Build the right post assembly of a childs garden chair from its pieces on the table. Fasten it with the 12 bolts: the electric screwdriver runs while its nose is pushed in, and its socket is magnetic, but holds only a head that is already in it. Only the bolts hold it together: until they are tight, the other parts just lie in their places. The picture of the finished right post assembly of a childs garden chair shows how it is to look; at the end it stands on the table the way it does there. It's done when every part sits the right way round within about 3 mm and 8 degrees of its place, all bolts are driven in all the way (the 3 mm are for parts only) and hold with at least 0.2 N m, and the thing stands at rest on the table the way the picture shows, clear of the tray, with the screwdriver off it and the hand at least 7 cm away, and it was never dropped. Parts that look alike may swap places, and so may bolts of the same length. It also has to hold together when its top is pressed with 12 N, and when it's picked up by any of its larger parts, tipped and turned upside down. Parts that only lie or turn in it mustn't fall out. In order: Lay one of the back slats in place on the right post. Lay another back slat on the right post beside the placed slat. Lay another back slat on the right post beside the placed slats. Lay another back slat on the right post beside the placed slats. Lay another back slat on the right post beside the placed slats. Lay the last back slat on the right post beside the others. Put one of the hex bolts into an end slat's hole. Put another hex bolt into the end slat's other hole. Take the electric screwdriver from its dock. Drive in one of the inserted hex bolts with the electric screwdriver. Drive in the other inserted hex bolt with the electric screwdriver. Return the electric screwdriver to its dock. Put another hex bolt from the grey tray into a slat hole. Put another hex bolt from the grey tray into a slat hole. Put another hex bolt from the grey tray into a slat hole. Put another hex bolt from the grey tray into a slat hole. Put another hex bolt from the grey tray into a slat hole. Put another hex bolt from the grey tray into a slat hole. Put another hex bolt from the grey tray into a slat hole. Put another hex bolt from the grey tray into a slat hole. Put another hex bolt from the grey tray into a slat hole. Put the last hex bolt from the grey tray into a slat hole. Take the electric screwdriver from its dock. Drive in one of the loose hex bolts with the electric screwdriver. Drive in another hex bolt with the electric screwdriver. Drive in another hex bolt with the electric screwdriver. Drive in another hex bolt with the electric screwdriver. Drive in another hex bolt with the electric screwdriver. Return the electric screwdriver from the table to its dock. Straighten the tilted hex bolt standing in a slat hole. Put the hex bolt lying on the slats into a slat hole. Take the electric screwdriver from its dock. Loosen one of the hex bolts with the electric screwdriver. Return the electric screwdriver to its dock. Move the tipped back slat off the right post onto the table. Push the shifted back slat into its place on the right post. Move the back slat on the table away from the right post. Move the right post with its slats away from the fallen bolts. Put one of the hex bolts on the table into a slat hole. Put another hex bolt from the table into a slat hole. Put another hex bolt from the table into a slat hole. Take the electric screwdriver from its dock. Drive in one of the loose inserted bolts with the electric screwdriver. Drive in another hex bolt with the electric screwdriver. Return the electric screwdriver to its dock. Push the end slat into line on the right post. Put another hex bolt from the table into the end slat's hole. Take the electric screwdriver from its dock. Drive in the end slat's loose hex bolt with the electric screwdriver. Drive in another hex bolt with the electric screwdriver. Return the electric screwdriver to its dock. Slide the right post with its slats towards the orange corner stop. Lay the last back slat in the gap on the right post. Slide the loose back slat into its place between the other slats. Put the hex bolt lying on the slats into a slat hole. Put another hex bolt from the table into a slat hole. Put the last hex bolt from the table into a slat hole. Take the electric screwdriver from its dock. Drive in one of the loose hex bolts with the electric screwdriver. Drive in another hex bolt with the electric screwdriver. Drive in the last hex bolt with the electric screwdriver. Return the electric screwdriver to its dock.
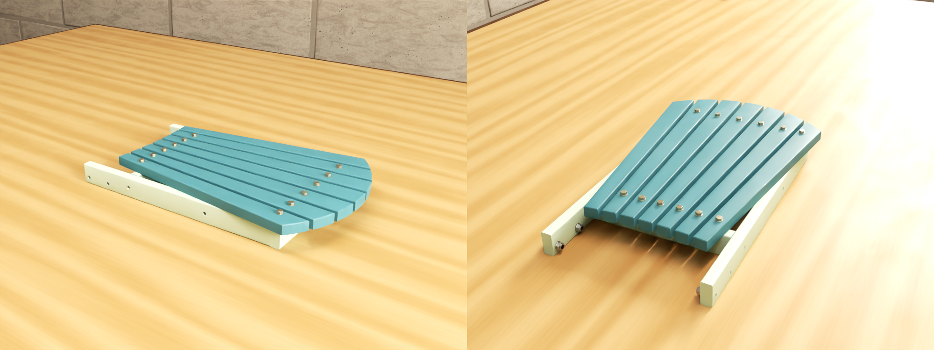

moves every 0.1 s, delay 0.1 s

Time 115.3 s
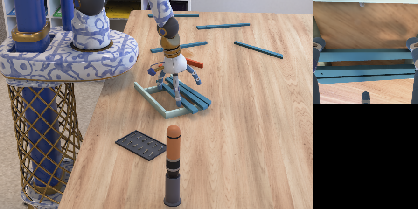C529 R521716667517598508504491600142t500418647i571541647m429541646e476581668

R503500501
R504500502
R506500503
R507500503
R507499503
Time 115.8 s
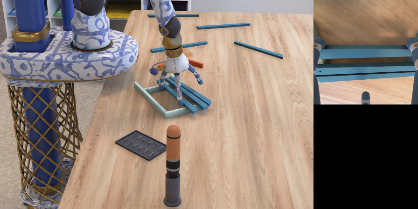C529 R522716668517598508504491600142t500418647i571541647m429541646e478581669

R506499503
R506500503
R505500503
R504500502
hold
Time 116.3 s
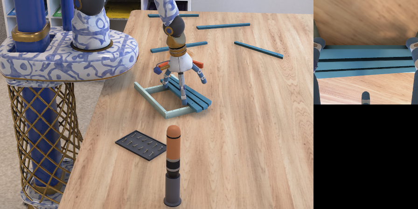C529 R526716670517598508504491600142t500418647i571541647m429541646e480581671

R501499500
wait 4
R500500500
hold
hold
R499497500
R498490499500500502500
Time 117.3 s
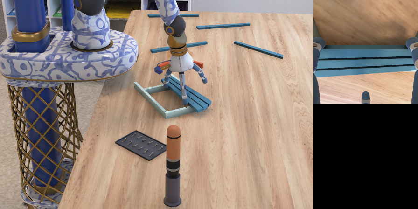C529 R526716670517598508504491600142t500418647i571541647m429541646e480581671

R497481499499500504500
R499474500497500505500e496484527
R501472502497500506500
R502473502497500507500
R502475501497500507500
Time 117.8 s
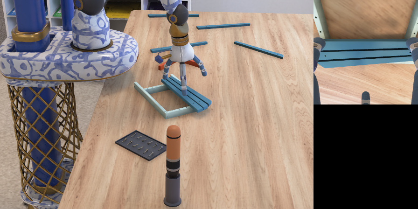C529 R525706670511599505505495600142t500418647i571541647m429541646e477575680

R501477502498500506500
R500481502498500505500
R501484501498500504500
R501489501499500503500
hold
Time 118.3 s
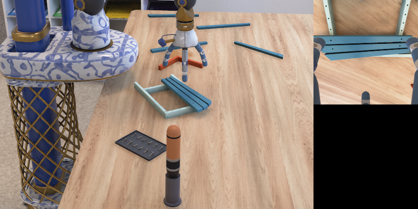C529 R525695670502600500505500600142t500418647i571541647m429541646e474571688

hold
R500500500
hold
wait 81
R500500504500501500500t500505500i496498500m505497500
R501500513500505500500
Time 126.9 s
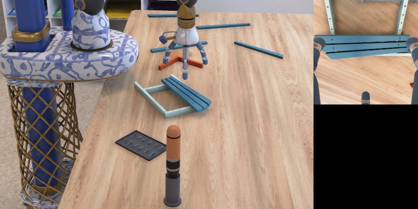C529 R526694671500600500505500600142t500418647i571541647m429541646e473571689

R501500524500509500500t500509500i492496500m508496500
R502500532500513500500t500509500i496498500m504498500
R502500539500515500500t500510500i494496500m507496500
R503499545500517500500t500507500i491495500m509495500
R502499550500519501500t500506500i491494500m510494500
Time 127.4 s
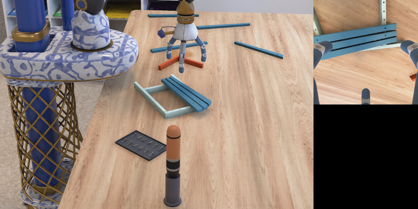C529 R526694686500600499526501597122t500433647i561535647m440535647e473569697

R503499552501520501500t500505500i491495500m510494500
R503499552501520500500t500505500i491494500m510494500
R503499551501520500500t500506500i490495500m509494500
R503499551501520500500t500507500i490495500m510494500
R503500550501520500500t500508500i490494500m509495500
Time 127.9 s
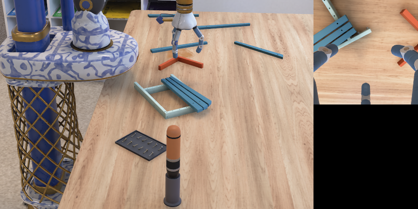C529 R526693713499600499558501581093t500441647i546527647m455526647e474569708

R502500551500520500500t500508500i490494500m510494500
R501500552500520500500t500508500i490494500m509495500
R502499552501521500500t500508500i495497500m505497500
R502500551501521500500t500511500i495497500m505497500
R503499551501520499500t500512500i496498500
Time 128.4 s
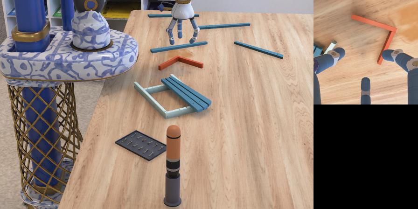C529 R525693737499600499581501558067t500453647i534520647m466519647e475570718

R503499551501520499500t500505499i491495498m509495498
R503498550501520500500t500512497i481489494m518490494
R502499550501520500500t500502500i501500500m499501500
R502499548501519500500i506503502
R502500544500517499500
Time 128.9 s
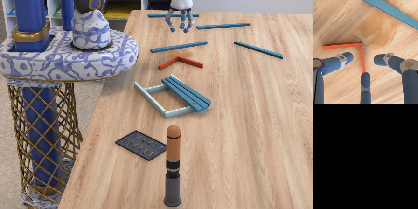C529 R525693763499600499597501525037t500468645i521512644m479512644e477574731

R502500540500515499500
R502499536501514500500
R502499531501513500500
R502500527501511500500
R501500524501509499500
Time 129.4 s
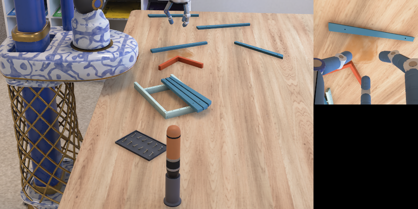C529 R525692785499600499600501495054t500465647i530517647m470518646e478580744

R501499520501507499500
R501499513500505500500
R500499506
hold
R500500500
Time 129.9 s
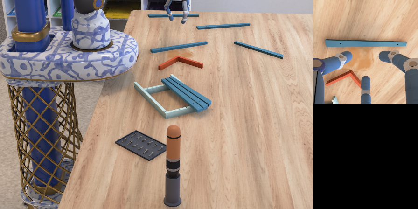C529 R525692792499600500599501486054t500465647i530517647m470518646e477582747

hold
hold
hold
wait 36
R500501500
R500508500500501500500
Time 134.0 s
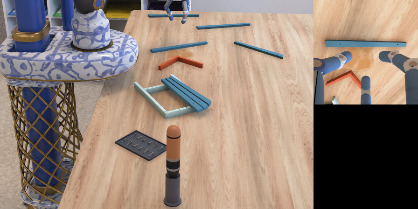C529 R525693792499600500599501486054t500465647i530517647m470518646e478582747

R500518500
R500528500500501500500
R500533500499501499500
R499535500499502499500
R499535501
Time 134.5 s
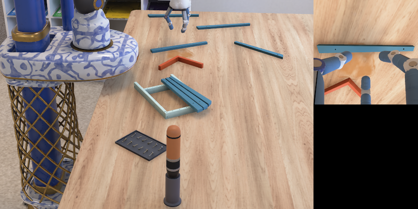C529 R525707792500600499599500483054t500465647i530517647m470518646e482588753

R499532500
R500529500
R500524500
R500519501
R500514500
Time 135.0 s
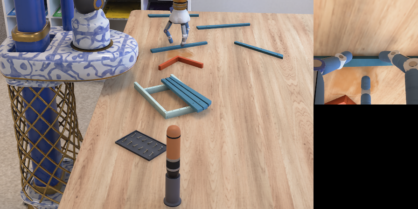C529 R525720793500600499599500483054t500465647i530517647m470518646e486595757

R499511500
R499506499
hold
R500502499
hold
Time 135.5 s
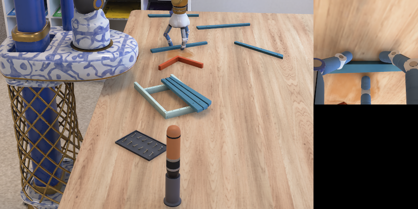C529 R525723793500600499599500483054t500465647i530517647m470518646e487598758

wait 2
Rt500503500i498499500m502499500
Rt500509500i493496500m507496500
Rt500512500i490494500m510494500
Rt500512500i490494500m510494500
R500502499i490494500m509495500
Rt500504498i495497498m504497498
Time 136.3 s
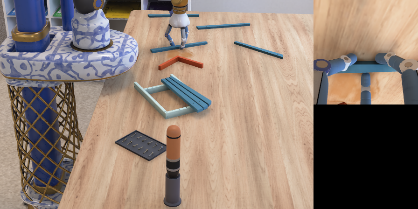C529 R525723793500600499599500483032t500476647i521512647m480512647e487598758

Rt500504498i496498498m504498498
Rt500505499i496498498m505497498
hold
hold
hold
Ri498501500
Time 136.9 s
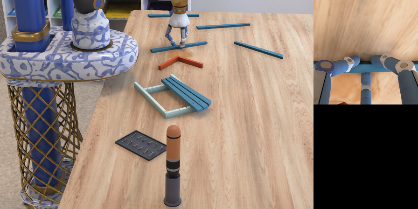C529 R525724793500600499599500483025t500480646i517509646m481511646e487598758

hold
hold
hold
hold
Ri497501500
hold
Ri497502500m504496498
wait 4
R501501499
R501500499i498502499
R501498499
R500496499i498499499m505497498
R499492500
R500488499
R500478498
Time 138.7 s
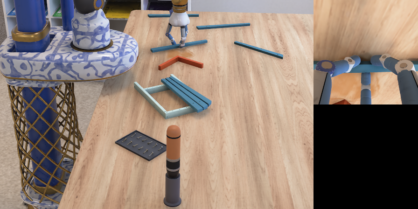C529 R525721793500600499599500483024t500481646i517509645m481511647e486596757

R500470494
R498467483t500502499
R497471470499498500500
R497480458499494501500i497501499
R497490451500490501500
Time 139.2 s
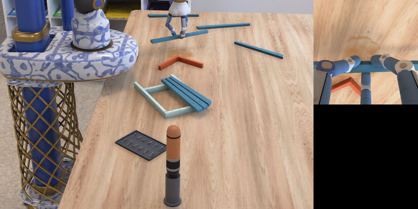C529 R525707781500600499599500487024t500481646i517509645m481511647e482584747

R497496447500488501500
R497498445499488500500
R496498446499488500500
R496498446500489501500
R496499446500489501500
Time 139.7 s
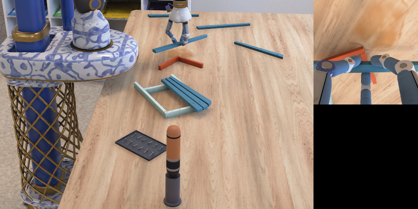C529 R524705756501600499600499506024t500481646i516509645m481511647e482578734

R496499446499488501500
R496499446499488501500
R496498447499488500500
R496499448499489500500
R496499448499489500500
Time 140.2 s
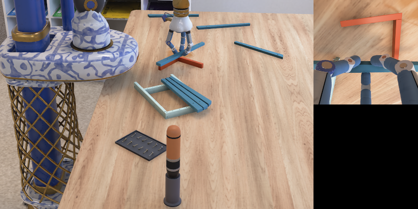C529 R524705725500600499596500529024t500481646i516509645m481511647e482573715

R496499447500488501500
R496499446500488501500
R495499446499489500500
R495498447499489500500
R496498447499488500500
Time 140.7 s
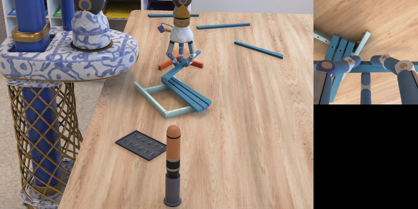C529 R523704698500600499588500548024t500481646i516509645m481511647e480572699

R496499446500488501500
R496499446500488501500
R496499446499488500500
R495499447499488500500
R495499447499489500500
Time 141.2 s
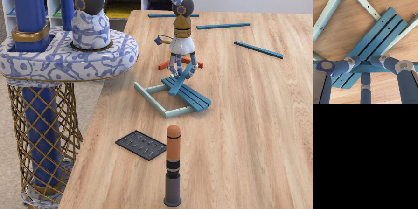C529 R523704670500600500575501566024t500481646i516509645m481511647e478575683

R495499446499489500500
R496498446500488500500
R496498447500488500500
R495499447499489500500e495512476
R494499447499489500500
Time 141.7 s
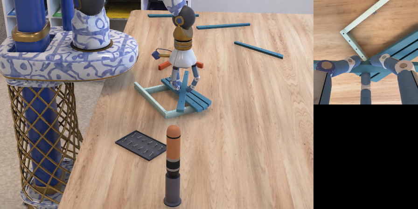C529 R522703644499600500561500579024t500481646i516509645m481511647e476579671

R494498447499488500500i498501500
R493497447499488499500
R492497448499489499500m506497498
R491497448500489500500
R492497448500488500500
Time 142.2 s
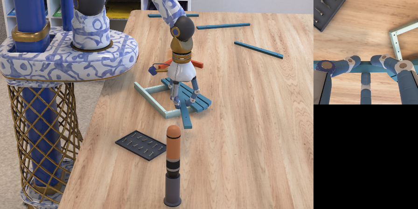C529 R520702616500600500543500590024t500481646i517509646m481511647e472586657

R492497448499488500500
R491497449499489500500
R491498453499490500500
R492498457499490499500
R493498461499491499500
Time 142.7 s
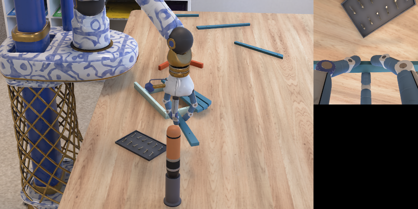C529 R516701590499600500524500597024t500481646i517509646m481511647e469598644

R494498465499492500500
R495499469499494500500
R496499474499495500500i497501499
R496499479499495500500
R497499484499496500500t500501500
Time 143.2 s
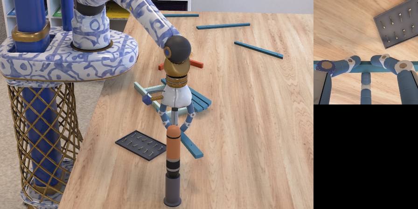C529 R514700573500600500511500599023t500481646i516509645m481511647e469613635

R498499491
hold
hold
hold
hold
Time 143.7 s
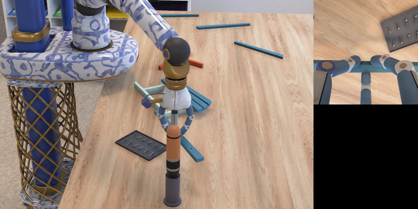C529 R514700570500600499509501600023t500481646i516509645m481511647e469615635

hold
Rm505496497 B500501500
B499506500
B499513500
R500499501t500501499 B498522500
Rt500502499i499500500m505497499 B497529500
B496536500
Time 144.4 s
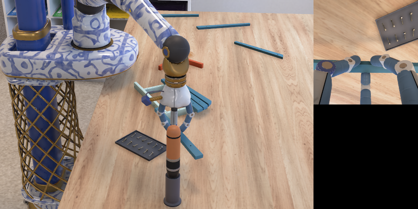C529 R514700575500600499509501600023t500481646i516509645m481511646e469615640

Rm505497498 B496542500
Ri498500499 B495548500
B495553500
B494557500
B494559500
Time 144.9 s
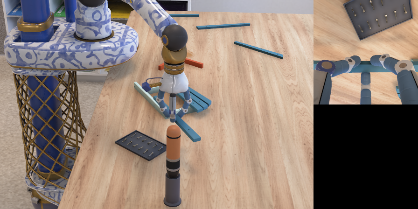C529 R513700601500600499509501600023t500481646i516508645m481511647e469615668

B494560500
R500499500 B494560500
B494559500
B494557500
Ri498501499 B494554500
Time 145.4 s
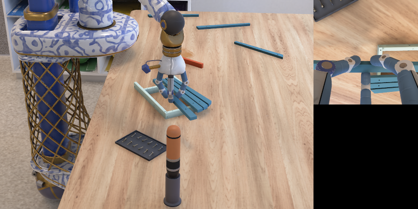C529 R512700629500600499509501600023t500481646i516508645m481511646e468615694

B495550499
Ri498501500 B496544499
B496537500
B497530500
B498523500
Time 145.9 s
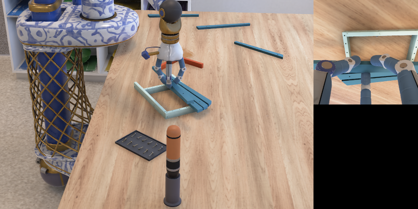C529 R511700655500600499509501600023t500481646i517509645m481511646e467615721

Ri497501499 B499515500
B499507500
hold
hold
hold
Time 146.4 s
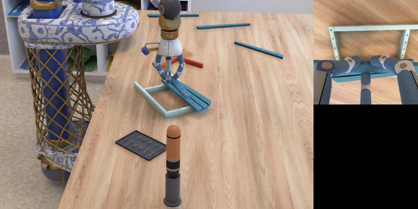C529 R511700661500600499509501600023t500481646i516509645m481511647e467615725

Ri498501500m505496498
hold
hold
hold
Ri498500499m505497498
hold
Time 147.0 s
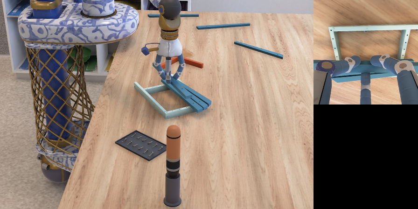C529 R511700661500600499509501600023t500481646i516509646m481511647e467615725

hold
hold
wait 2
R500502500i499500500
R500509500
R500515500
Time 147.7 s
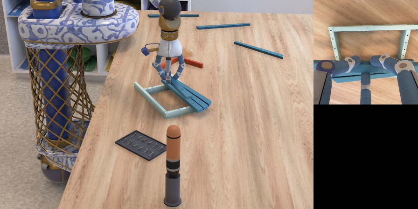C529 R511702660500600499509501600023t500481646i517508645m481511647e467616725

R499516500i498501499
R499513501500499500500
hold
R500502500
hold
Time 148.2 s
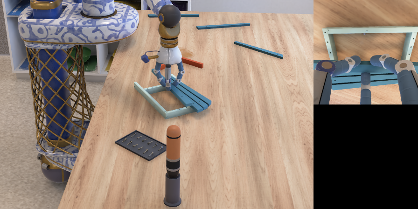C529 R511707661500600499508501600023t500481646i516508645m481511647e467618724

hold
R500499500i498501500
hold
hold
hold
hold
